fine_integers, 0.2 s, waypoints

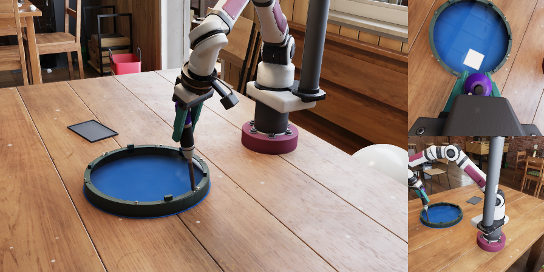R 389 201 186, 0 -40 -91, -94 -31 14, 30. Camera 787 1018 585, -44 -80 -41, -88 47 3
38875,20147,18631,22791,-15912,3331,3009

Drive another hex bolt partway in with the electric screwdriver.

38009,20339,18732,22899,-16208,4060,0
